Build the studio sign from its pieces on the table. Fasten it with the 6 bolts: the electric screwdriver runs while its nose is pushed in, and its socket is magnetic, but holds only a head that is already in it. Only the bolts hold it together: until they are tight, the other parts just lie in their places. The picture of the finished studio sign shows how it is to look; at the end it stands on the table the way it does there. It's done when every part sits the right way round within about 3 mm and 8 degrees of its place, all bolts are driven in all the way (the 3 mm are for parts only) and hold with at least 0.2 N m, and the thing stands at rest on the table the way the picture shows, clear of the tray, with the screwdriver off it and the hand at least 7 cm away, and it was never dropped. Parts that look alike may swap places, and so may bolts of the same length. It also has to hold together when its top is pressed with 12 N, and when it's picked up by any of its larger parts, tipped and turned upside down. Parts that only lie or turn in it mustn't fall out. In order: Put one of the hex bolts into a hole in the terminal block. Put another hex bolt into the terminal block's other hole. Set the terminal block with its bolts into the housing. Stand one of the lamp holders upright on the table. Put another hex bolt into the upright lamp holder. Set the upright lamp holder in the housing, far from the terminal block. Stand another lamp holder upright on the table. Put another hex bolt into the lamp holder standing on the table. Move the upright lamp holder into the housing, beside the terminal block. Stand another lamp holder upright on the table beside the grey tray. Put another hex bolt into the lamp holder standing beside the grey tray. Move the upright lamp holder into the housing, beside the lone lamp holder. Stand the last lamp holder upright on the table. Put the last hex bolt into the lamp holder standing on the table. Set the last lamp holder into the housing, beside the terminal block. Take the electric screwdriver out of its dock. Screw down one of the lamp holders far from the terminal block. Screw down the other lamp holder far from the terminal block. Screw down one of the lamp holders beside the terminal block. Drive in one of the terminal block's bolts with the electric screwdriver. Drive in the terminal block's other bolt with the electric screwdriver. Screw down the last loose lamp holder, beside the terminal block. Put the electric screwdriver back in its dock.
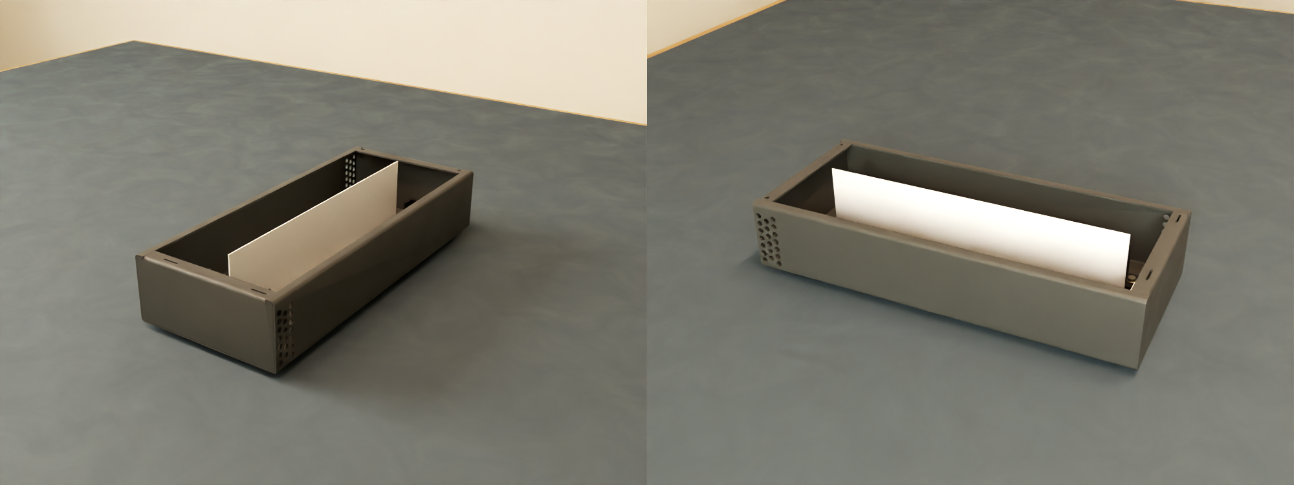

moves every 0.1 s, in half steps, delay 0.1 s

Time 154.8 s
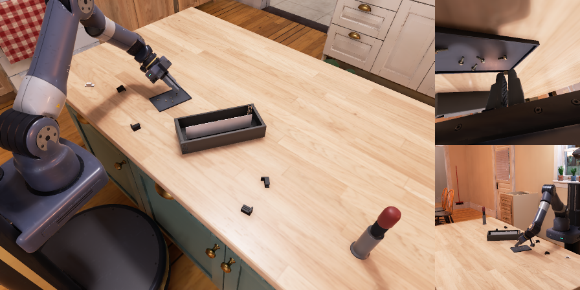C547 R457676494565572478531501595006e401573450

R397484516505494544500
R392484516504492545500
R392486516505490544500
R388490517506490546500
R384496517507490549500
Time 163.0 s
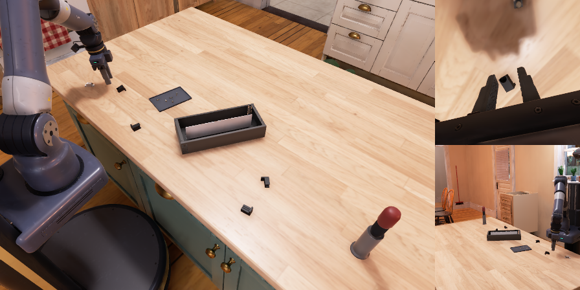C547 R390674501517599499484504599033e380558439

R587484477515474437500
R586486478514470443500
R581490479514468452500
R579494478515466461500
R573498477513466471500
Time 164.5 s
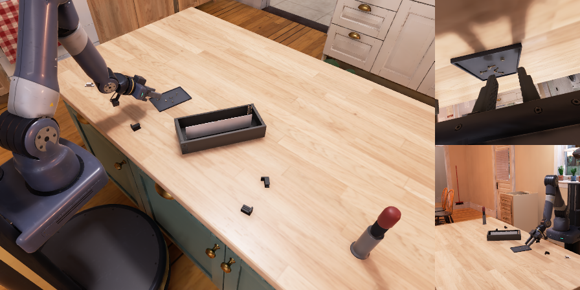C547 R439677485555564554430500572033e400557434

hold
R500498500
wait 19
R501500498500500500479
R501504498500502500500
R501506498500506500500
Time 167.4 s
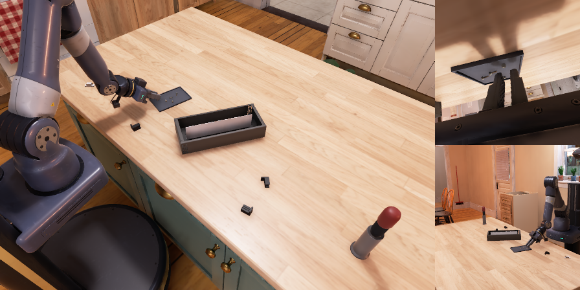C547 R439680485557564552432500574012e400559437

R502510501
R503508499
R503504499
R500504500
R500504500
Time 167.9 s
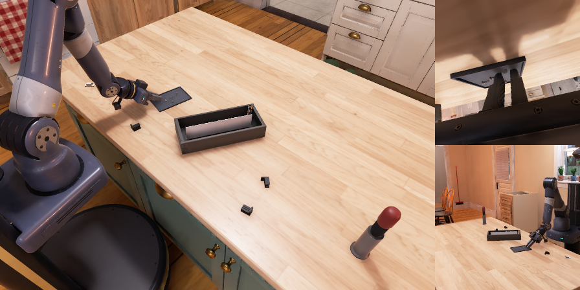C547 R439682486557564552432500574012e401561439

R501506498
R501506498
R501498498
R499500497
hold
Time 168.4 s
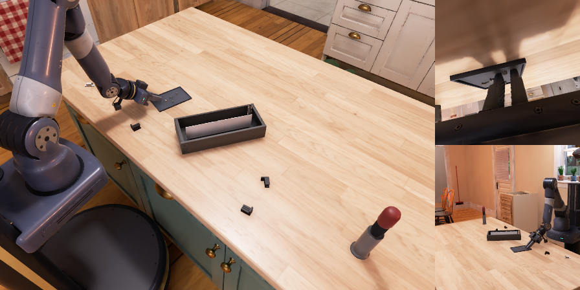C547 R439682486557563552432500574012e401562440

hold
hold
hold
R501500498500500500494
hold
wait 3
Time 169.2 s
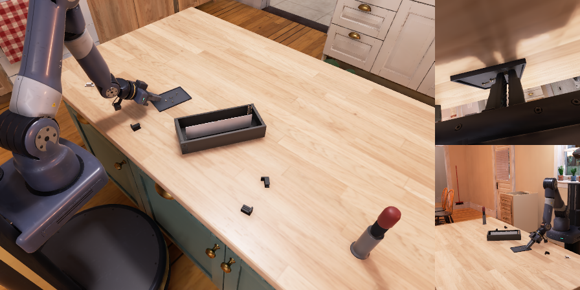C547 R439683486557563552432500574006e401562440

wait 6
R501498498
R500494500501500503500
R497486503505504504500
R487476505511512505500
R476470509518518510500
R464468513530528517500
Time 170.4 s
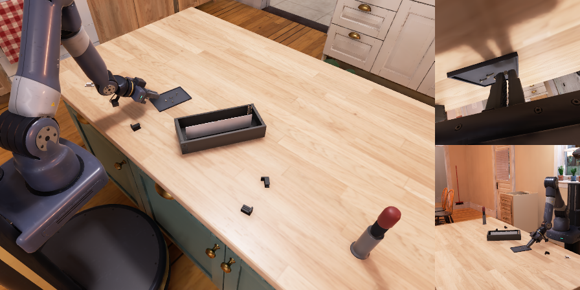C547 R437679487558563553437493577006e399560438

R453466517538538523500
R444470519543542527500
R441474520546546529500
R440480518546548529500
R441486516546546531500
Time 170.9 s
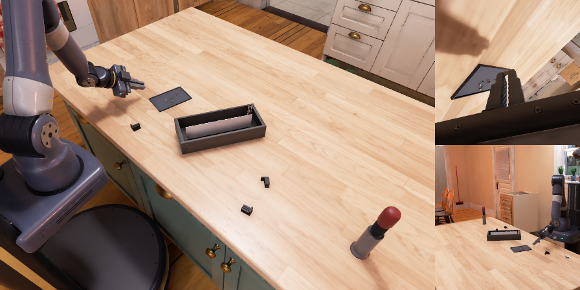C547 R423671492563557553475451583006e386556437

R441488516547546532500
R442490514547546532500
R443492515546546531500
R443494516546548531500
R440496518546548531500
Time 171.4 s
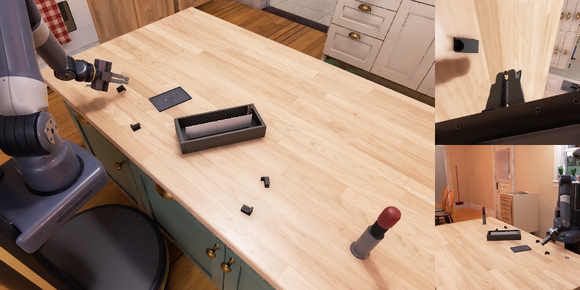C547 R407669496569555548527420553006e373557438

R438496517546548531500
R443498516543548532500
R450500515541548531500
R450500515543550532500
R448502514541550531500
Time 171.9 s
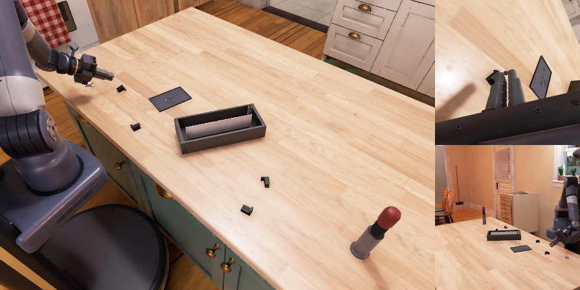C547 R391668501572558538564423497006e362560439

R449502513538550532500
R447502512538552532500
R447504512537554531500
R445506511534554532500
R448506508532556531500
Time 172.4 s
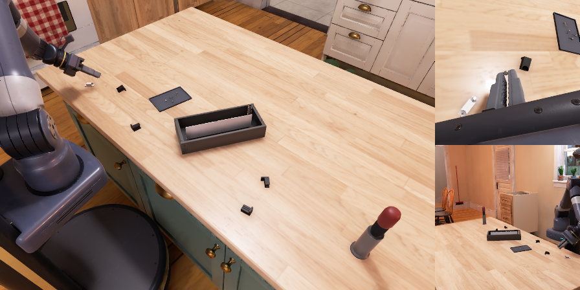C547 R376669504569568525566455440006e356563440

R451508507530558531500
R448514508527558529500
R443516510525558528500
R447518512521556527500
R456518511517550525500
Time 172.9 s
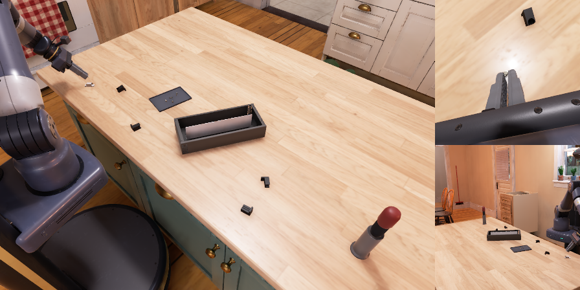C547 R361673507558581510530490405006e353567443

R469520506512538518500
R480520502508524512500
R492516499504512506500
R500508500
hold
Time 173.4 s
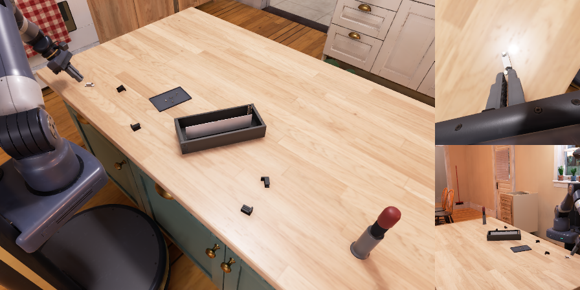C547 R355678508549587503504501400006e352572447

hold
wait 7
R501500498
R501504498
R502508496
R502508496
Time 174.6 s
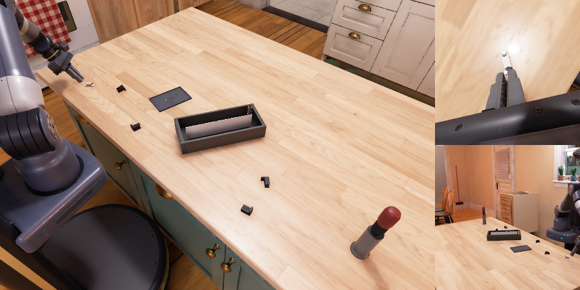C547 R355679508549587503505501400006e352572448

R502506496
R502506496
R502506496
R502508496
R502506496
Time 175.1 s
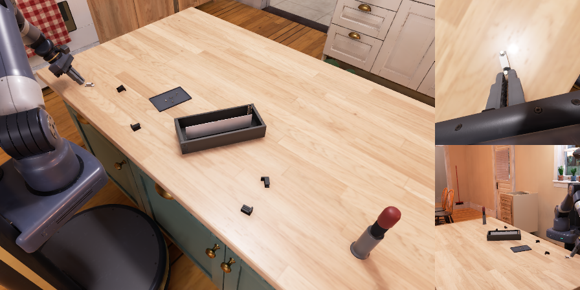C547 R355681508549587503505500400006e352573448

R503504497
R503502499
R503502497
R503502497
hold
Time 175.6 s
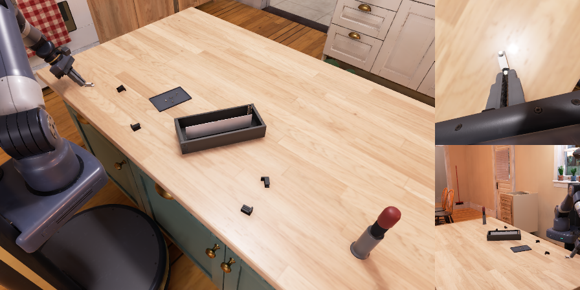C547 R356683507549587503505500400006e351574449

R504500500
R504500500
R505500498
R502502496
hold
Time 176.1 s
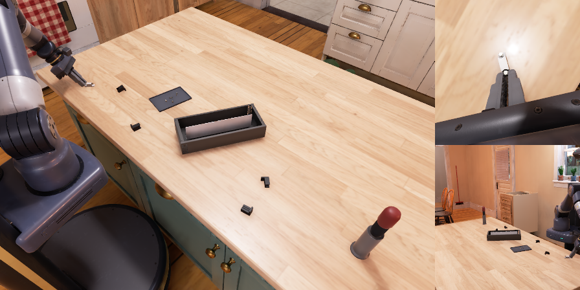C547 R356683508549587503505501400006e352574449

R499502497
R498502499
hold
R501502498
R501504498
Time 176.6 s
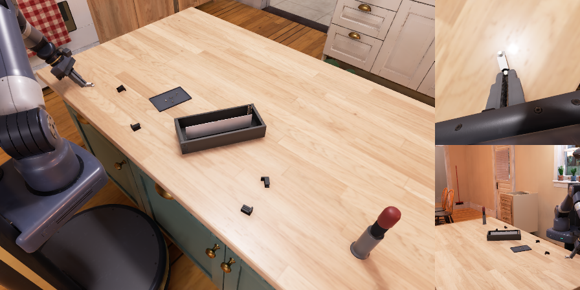C547 R356684507549587503505501400006e351574449

R503504499
R503506499
R503508499
R501498498
hold
hold
R503500499
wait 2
R501500498500500500506
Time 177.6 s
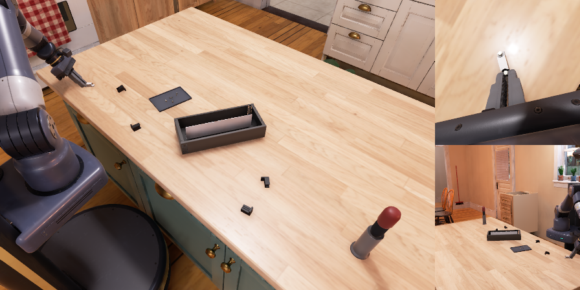C547 R356684507549587503505500400006e352574449

hold
hold
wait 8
R501498498
R501496498
R499490497
